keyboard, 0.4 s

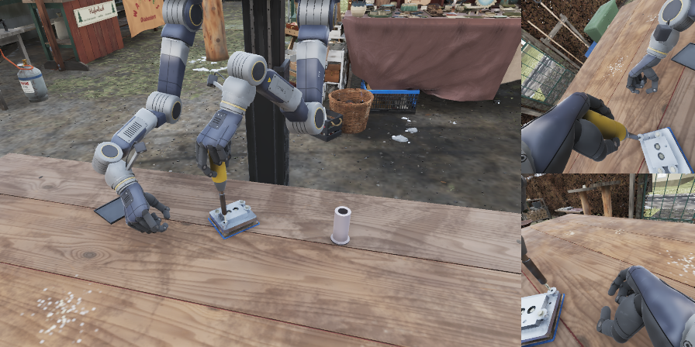R -261 608 730, 67 74 6, 9 0 -100, 11, tips 17 28 107, 18 65 108, 7 43 74, -10 40 66, -21 39 60. L -119 447 740, 5 100 2, 71 -5 70, 27, tips 16 -25 124, 23 -67 125, 6 -67 125, -11 -43 56, -22 -42 51. Base. Camera 662, -2 54 84, 100 4 0

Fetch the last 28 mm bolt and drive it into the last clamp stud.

R> x1 L> a1 f4 x15
